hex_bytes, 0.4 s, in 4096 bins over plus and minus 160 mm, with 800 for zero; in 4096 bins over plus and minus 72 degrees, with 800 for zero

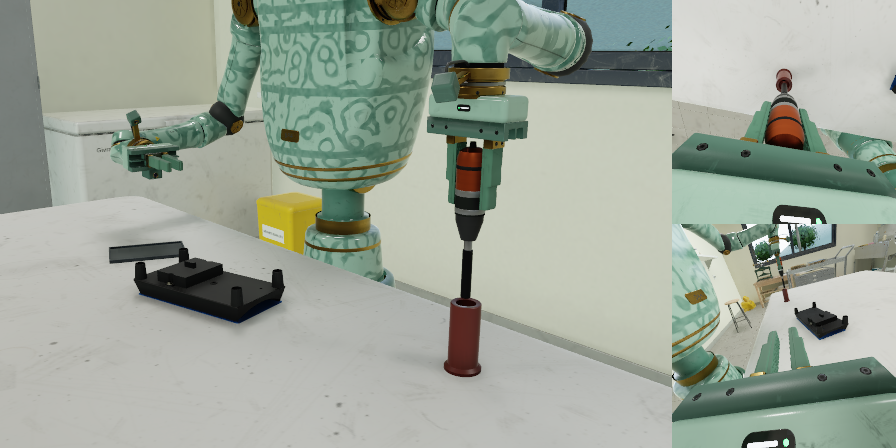R -337 226 1334, 66 6 -75, -75 0 -66, 15. L 164 166 768, 0 100 0, -66 0 75, 36. Base. Camera 395, 0 25 97, 100 0 0

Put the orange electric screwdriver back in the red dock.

800800800800800800DD87F17F7A4F800800800C1E800800800
